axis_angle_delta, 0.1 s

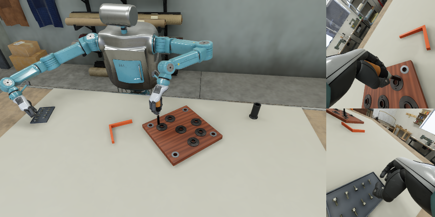R 605 -436 799, -17 26 -95, 74 67 5, 8, tips 18 31 107, 18 64 108, 7 44 74. L 580 291 896, 2 8 -100, -94 35 0, 22, tips 15 -23 125, 24 -60 126, 6 -58 126. Base. Camera 1351 481 1550, -76 -16 -63, -18 98 -3

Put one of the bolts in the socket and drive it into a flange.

right position: 0.0 0.0 0.0; gripper: 0.8; thumb: 0.0 0.0 0.0; index: 0.0 0.0 0.0; middle: 0.0 0.0 0.0
left position: 0.0 0.0 0.0; rotation: 0.47 0.79 -0.39 0.1; gripper: 0.7; thumb: 0.1 -1.3 -0.3; index: -0.1 0.8 -0.2; middle: 0.1 0.4 -0.2
